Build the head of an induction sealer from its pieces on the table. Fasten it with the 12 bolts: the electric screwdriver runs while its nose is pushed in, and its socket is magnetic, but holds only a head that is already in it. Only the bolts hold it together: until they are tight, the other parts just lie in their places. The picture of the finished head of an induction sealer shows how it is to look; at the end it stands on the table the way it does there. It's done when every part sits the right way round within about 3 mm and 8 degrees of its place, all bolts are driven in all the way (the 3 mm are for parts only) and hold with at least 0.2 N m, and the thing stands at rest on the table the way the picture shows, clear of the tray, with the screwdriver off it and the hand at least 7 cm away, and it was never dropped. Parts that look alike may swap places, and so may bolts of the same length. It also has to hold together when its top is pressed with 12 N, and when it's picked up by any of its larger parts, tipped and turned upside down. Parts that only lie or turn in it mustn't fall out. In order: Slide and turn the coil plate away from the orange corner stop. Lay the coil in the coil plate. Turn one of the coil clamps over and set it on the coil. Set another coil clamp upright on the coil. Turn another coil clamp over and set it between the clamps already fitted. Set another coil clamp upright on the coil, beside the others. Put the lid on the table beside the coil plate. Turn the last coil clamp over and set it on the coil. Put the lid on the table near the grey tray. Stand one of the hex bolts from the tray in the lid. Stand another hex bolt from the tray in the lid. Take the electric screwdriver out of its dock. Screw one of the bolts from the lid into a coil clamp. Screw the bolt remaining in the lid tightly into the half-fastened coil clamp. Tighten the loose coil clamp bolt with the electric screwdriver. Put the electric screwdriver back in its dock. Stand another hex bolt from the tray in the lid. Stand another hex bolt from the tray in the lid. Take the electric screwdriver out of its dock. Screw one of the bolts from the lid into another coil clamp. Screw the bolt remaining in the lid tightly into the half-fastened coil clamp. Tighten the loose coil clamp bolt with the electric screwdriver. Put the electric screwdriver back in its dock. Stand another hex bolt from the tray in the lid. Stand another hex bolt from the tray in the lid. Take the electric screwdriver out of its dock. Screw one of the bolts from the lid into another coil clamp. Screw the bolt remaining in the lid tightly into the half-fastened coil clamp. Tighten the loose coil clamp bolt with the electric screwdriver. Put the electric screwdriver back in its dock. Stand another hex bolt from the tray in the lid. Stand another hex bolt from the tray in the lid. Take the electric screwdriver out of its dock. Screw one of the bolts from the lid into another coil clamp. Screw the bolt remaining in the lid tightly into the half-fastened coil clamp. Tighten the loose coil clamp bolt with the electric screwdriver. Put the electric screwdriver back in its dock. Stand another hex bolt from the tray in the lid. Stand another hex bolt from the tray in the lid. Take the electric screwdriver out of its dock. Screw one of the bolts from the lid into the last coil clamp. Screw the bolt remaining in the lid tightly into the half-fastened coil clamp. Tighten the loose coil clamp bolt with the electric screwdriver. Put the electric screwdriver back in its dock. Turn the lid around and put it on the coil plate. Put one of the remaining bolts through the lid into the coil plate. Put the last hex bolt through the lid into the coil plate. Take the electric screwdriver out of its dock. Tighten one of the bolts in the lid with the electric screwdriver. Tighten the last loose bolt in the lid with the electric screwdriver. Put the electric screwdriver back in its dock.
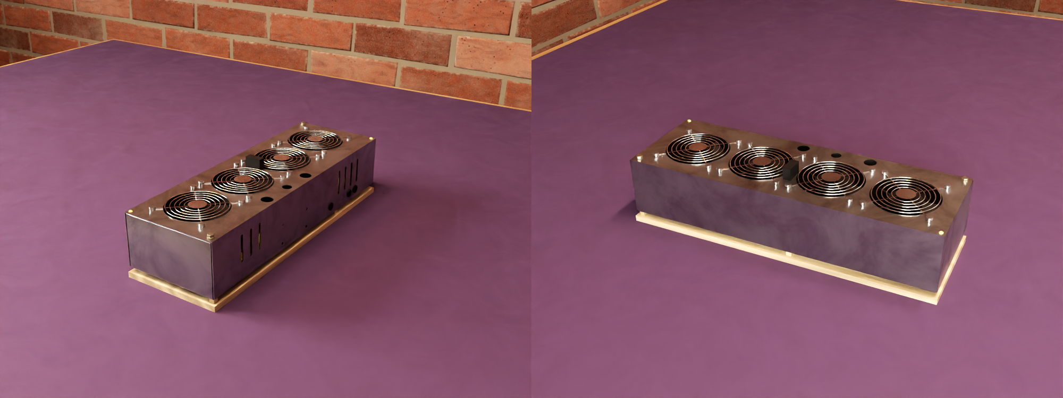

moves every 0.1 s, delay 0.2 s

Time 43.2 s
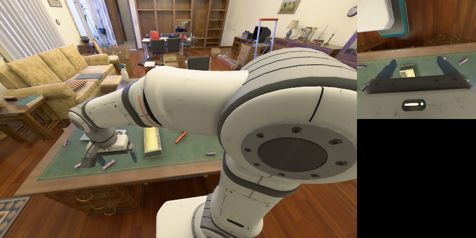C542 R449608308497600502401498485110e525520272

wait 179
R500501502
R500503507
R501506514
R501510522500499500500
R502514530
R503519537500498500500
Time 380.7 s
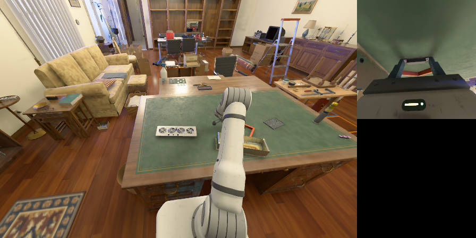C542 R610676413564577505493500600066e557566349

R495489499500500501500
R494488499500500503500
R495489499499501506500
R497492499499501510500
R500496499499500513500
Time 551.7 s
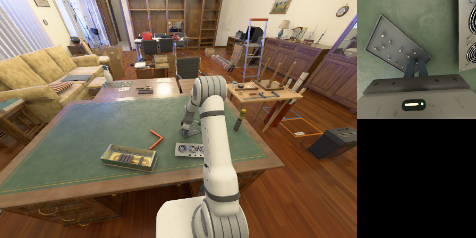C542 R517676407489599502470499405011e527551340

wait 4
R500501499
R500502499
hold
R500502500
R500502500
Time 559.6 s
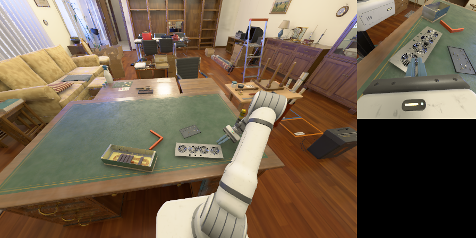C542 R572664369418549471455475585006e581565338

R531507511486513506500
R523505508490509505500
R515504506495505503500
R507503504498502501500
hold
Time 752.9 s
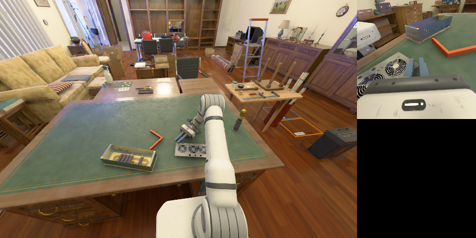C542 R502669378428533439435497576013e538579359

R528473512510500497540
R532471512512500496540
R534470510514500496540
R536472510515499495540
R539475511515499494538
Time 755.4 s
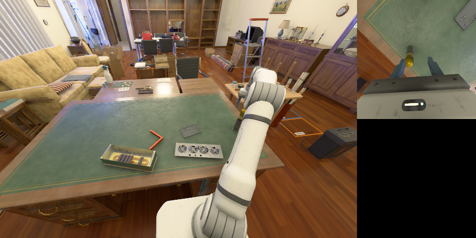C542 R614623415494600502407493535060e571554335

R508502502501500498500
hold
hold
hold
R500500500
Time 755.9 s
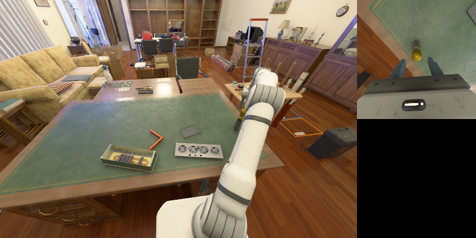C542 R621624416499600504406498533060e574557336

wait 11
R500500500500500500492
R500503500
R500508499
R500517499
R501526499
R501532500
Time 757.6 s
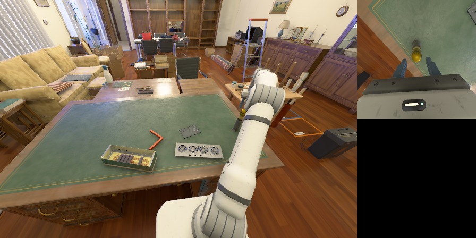C542 R621625416499600504406498533052e573557336

R500534500
R499531499
R499526499
R500517499
R500510499
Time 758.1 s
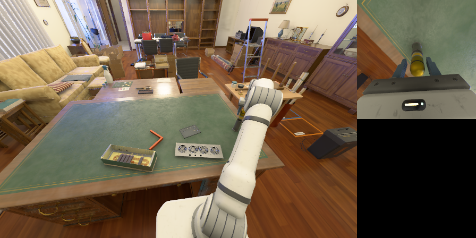C542 R621642416499600504406498534052e575561338

R500505500
hold
hold
R500499499500500500460
R500499499500500500460
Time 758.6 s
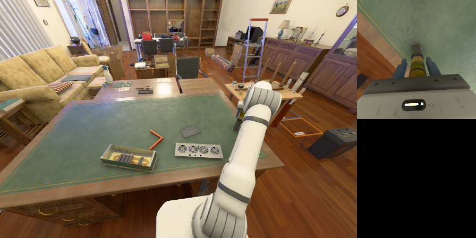C542 R621647416499600504406498534052e575562339

R500499500500500500460
R500500500500500500460
R501500500500500500464
hold
hold
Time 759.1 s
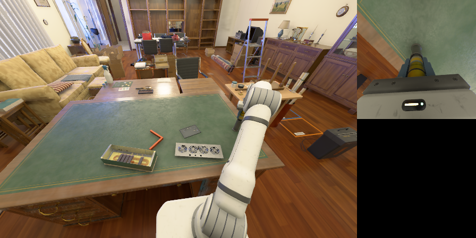C542 R620647416499600504406497533033e575562339

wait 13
R503497499
R503494499
R503487499
R502481500
R500476500
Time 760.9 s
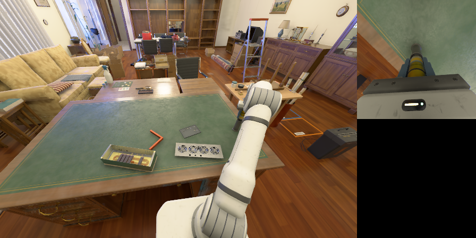C542 R621646416498600504406497534033e575561339

R500473500
R500471500
R500472501
R500472501
R500472500
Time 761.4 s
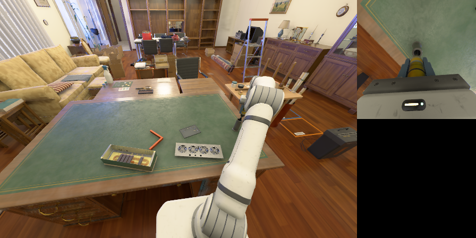C542 R621633416499600504406498533033e574558337

R498474498500497500500
R496476496500494500500
R491480492500489500500
R487484488500484500500
R482490483500477500500
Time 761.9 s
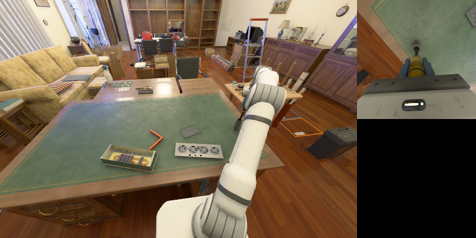C542 R620620416499600504404498529033e573556335

R479495480500472500500
R477499478500470500500
R476501477500469500500
R475504476500469500500
R475507476500469500500
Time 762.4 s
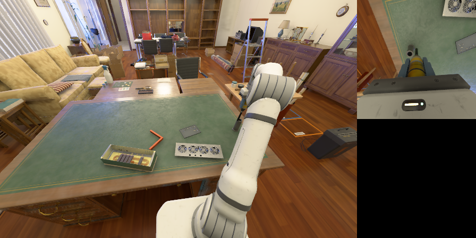C542 R609616407497600504402498480033e564541323

R476509476500468500500
R476509477499468500500
R475509478499469500500
R475509479500469500500
R476511478500469500500
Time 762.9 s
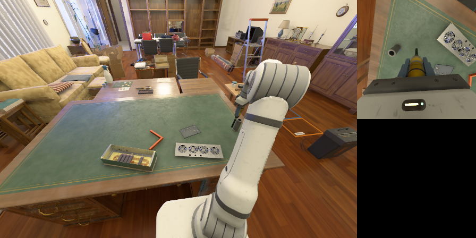C542 R595621396497600502430499428033e556532313

R476513478500468500500
R476515478500468500500
R477517478500469501500
R479516479500472501500
R482514482500476500500
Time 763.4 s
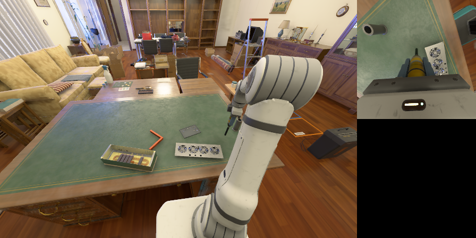C542 R582628386497600500477500403033e551528306

R486511487500482500500
R491508491499488500500
R496504495499494500500
hold
hold
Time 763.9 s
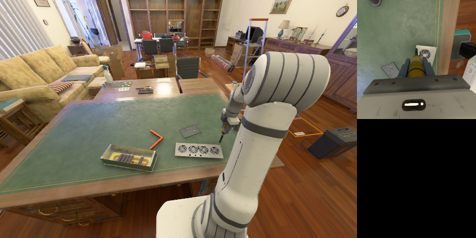C542 R572636378497600499517499401033e547526302

hold
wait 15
R501502500
R502506499
R503510499
R503510499
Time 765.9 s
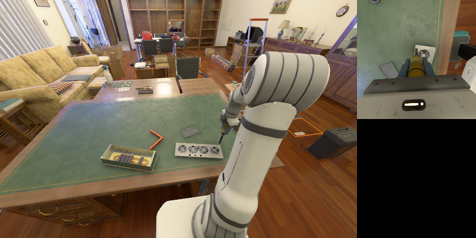C542 R572637377497600498518499402033e548526303

R502508499
R501505500
hold
hold
hold
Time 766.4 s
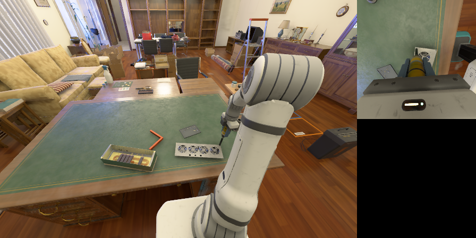C542 R573642377497600498518499402033e549527305

hold
hold
R500500500
R500503500
R500505500
R500505500
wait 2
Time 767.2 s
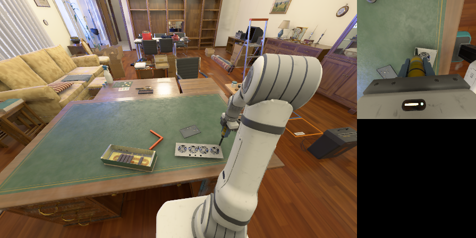C542 R573643377497600498518499402033e549528306

hold
hold
hold
hold
R500503499
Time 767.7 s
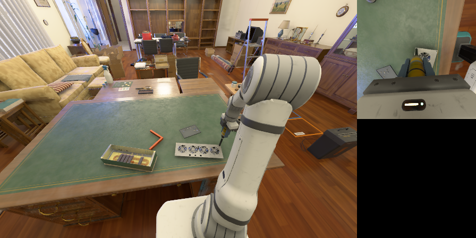C542 R573643377497600498518499402033e549528306

hold
hold
R500502500500500500500
R500503501
R500503500
hold
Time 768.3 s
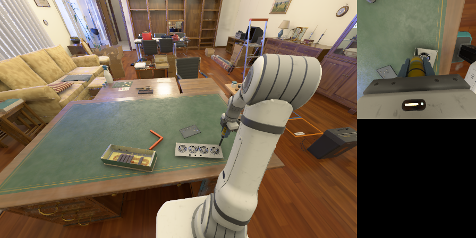C542 R573643377497600499518499402033e549528306

hold
hold
hold
hold
hold
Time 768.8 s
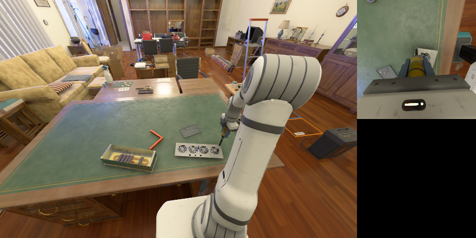C542 R573643377497600499518499402033e549528306

hold
hold
hold
hold
R500501500
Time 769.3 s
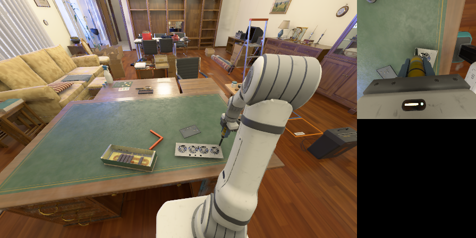C542 R573643377497600499518499402033e549528306

R500499500
R500496500
R500493499
R500489499
R498488499
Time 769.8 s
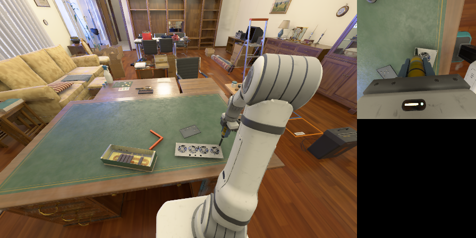C542 R573642377497600499518499402033e549527304

R496488500
R496490500
R496493499
R498496499
R499498499
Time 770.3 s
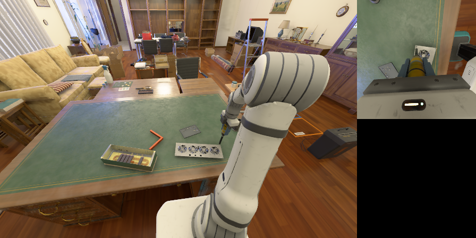C542 R572637377497600499518499402033e547526302

hold
hold
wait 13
R498499501
R494498504500498500500
R486498509500496500500
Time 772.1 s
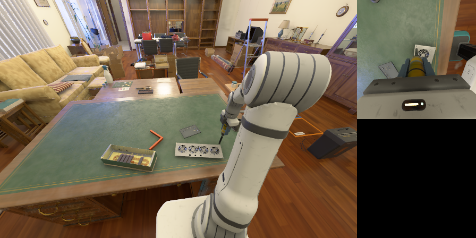C542 R571636377497600499518499402033e547526301

R478498514500494500500
R469497518500492500500
R461497521500490500500
R456497521500488501500
R455497520501488501500
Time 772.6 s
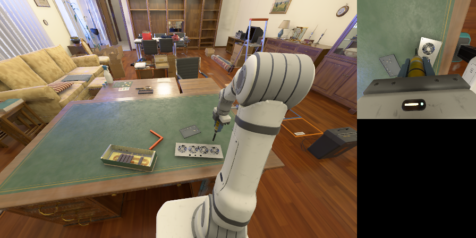C542 R559636383498600498529499404033e544527304

R454496517501489500500
R452496515500489500500
R451496514500489501500
R452496512500489501500
R452495510501489500500
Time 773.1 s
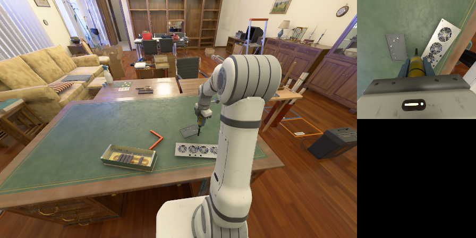C542 R533634393498600498549499413033e536529310

R450496508501489500500
R450496505500489501500
R451496503500489501500
R451496500500490500500
R450497498500490500500
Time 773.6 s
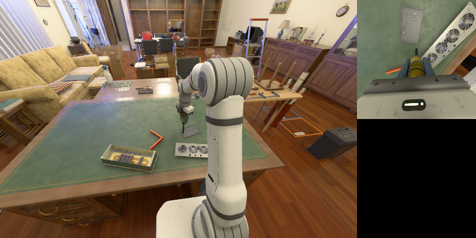C542 R506633397498600498566499425033e526531313

R450497497500490501500
R450497494500490501500
R450496491500490500500
R451495489500490500500
R452495488500490501500
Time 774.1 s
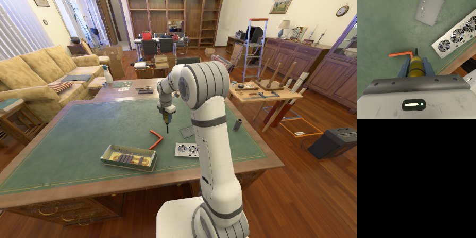C542 R475631393499600497580499440033e513534315

R453495486500490501500
R453495484500490500500
R453496483500490500500
R454497481500490500500
R455496478500490501500
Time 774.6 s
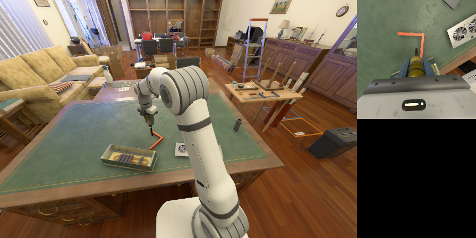C542 R449629385500600497590499456033e502537313

R456496476500491501500
R457496474500491500500
R458496473500491500500
R459498471500491500500
R462498472500491500500
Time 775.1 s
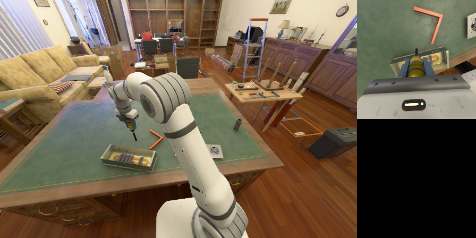C542 R427628373500600497596499471033e494539310

R468498474500492501500
R476498479500494501500
R483498486500496500500
R490498492
R496498496
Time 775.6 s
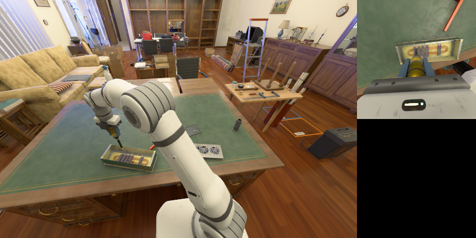C542 R409627358501600498599499486033e484542305

hold
hold
hold
hold
hold
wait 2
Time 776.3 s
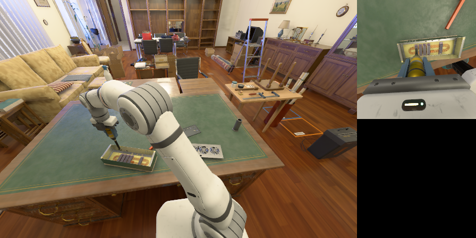C542 R408627357501600497599499486033e483542305

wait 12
R500500500
R500503501
R500507501
R500515501
R499522500
R499524500
R499520500
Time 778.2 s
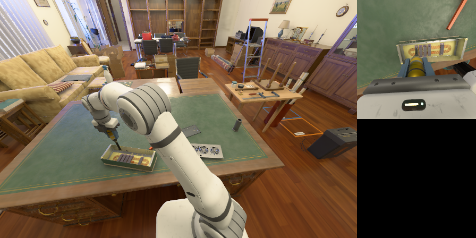C542 R408634358501600497599499486033e482544306

R500513500
R500507500
R500502500
hold
hold
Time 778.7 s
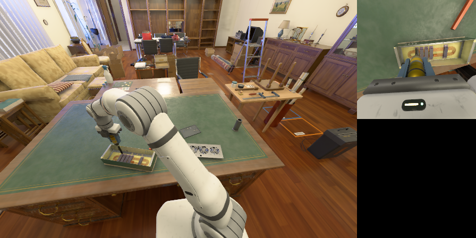C542 R408641358501600497599499486033e480546307

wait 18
R501500499
R501501499
R500501500
hold
R500501500
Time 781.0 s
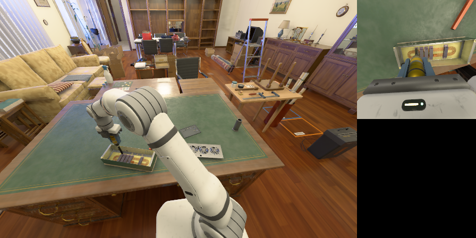C542 R408641358501600497599499486033e480546307

hold
R500501500
hold
R501501500
R501501500
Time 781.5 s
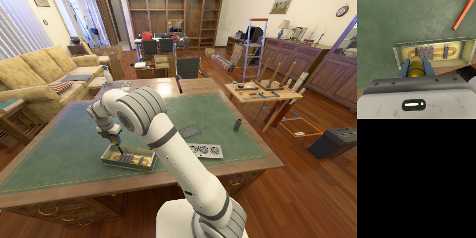C542 R408642358501600497599499486033e479547308

hold
R500500500
R500501500
hold
R500499500
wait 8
R501500500
R501502500
R501504500
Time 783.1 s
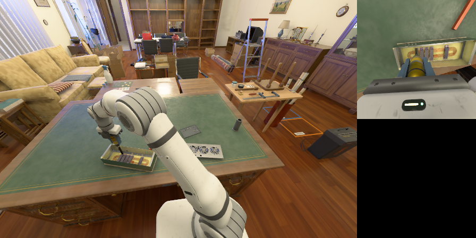C542 R408643358501600497599499486033e479547308

R500506500
hold
R500504500
hold
hold
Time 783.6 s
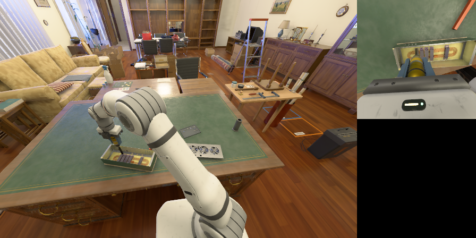C542 R408643358500600497599499486033e479547308

hold
hold
R501504499
hold
hold
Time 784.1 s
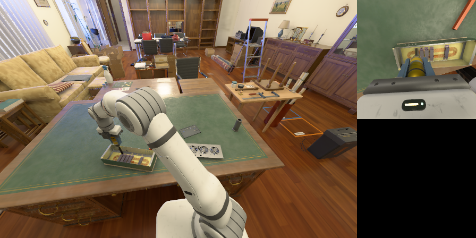C542 R408644358500600497599499486033e479547308

R500504500
hold
hold
hold
hold
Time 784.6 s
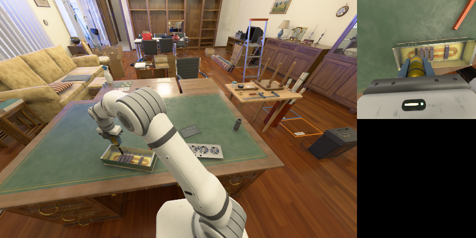C542 R408644358500600497599499486033e479547308

hold
hold
hold
R500501500
R500499500
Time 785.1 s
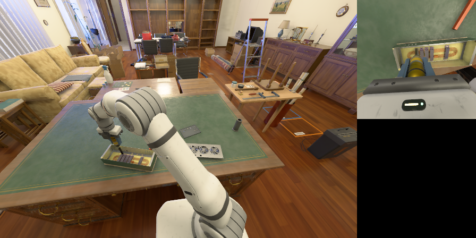C542 R408644358500600497599499486033e479547308

R500498500
R500497500
R500495500
R501494500
hold
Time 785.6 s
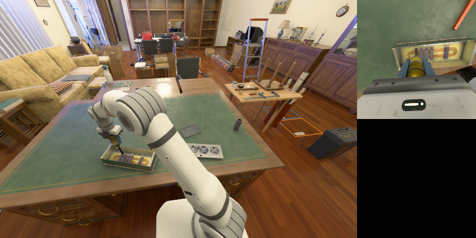C542 R408643358501600497599499486033e479547308

hold
hold
hold
hold
hold
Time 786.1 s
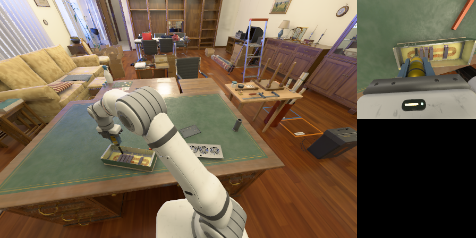C542 R408642358501600497599499486033e480547308

hold
R500498500
R499496500
R499492500
R499486499
R500481499
R501477500
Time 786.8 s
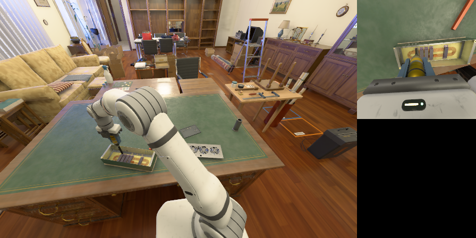C542 R408640358501600497599499486033e480546307

R504476501
R511476503500501500500
R519478504500503500500
R530483507500506500500
R539488510500507500500
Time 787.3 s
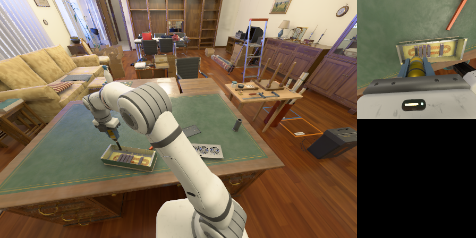C542 R410629359501600497599499485033e484543305

R545493511500508500500
R548496512500509500500
R549499511500509500500
R549501510500509499500
R548504510500509499500
